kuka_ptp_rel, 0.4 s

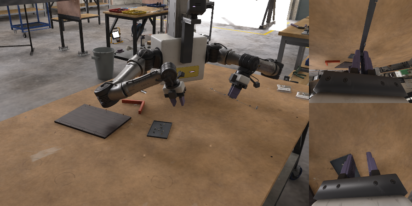R joints 66 52 -50 122 100 -97 -72, 424 -202 122, -4 36 -93, 65 71 25, 32. L joints 84 33 -68 106 94 -82 144, 507 49 155, 8 -45 -89, 94 -27 22, 7. Torso joints 128. Base. Camera 1528 -790 705, -83 35 -43, 38 93 2

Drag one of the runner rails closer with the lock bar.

R: PTP_REL {A1 0.15, A2 -3.10, A3 4.93, A4 -8.07, A5 10.90, A6 10.88, A7 20.80}
L: PTP_REL {A1 -1.04, A2 1.07, A3 0.04, A4 -0.59, A5 3.71, A6 1.17, A7 13.24}
L: GRIP(0.0)
SET_torso({t1 4.0})
